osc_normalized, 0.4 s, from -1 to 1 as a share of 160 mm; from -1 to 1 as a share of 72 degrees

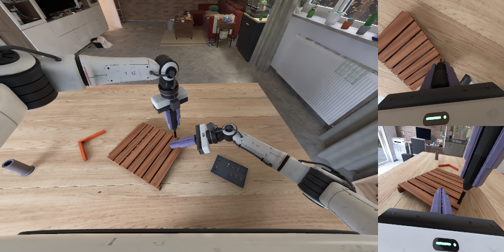R 458 73 71, -3 94 -33, 100 3 -1, 2. L 525 69 141, -1 0 -100, 57 -82 0, 29. Base. Head 0 50. Camera 146 0 579, 64 0 -77, 0 -100 0

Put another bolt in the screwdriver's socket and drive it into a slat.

[0.005, 0.112, -0.104, 0.001, -0.005, 0.003, 1.00, 0.000, 0.006, -0.008, 0.000, 0.000, 0.000, 1.00, 0.000, 0.000, 0.000, 0.000, 0.000]
